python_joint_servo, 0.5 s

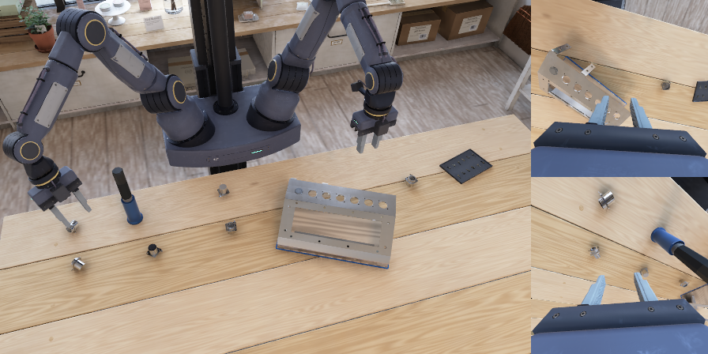R joints 27 17 -20 90 12 61 -83, 402 -480 167, 22 24 -95, -53 85 9, 52. L joints -3 13 -11 95 -18 72 7, 427 316 234, -1 0 -100, -15 99 0, 38. Torso joints 455. Base. Camera 1206 -183 1092, -64 17 -75, 26 96 -1
right.servo_j([0.464, 0.294, -0.349, 1.571, 0.204, 1.067, -1.449])
right.gripper.move(0.052)
left.servo_j([-0.058, 0.218, -0.184, 1.653, -0.318, 1.253, 0.121])
left.gripper.move(0.038)
torso.move(0.455)
base.move(0.000, 0.000, 0.000)

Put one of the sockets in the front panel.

right.servo_j([0.896, 0.599, -0.201, 1.345, 0.604, 1.176, -2.142])
right.gripper.move(0.038)
left.servo_j([0.184, 0.317, -0.285, 1.629, -0.254, 1.068, -0.113])
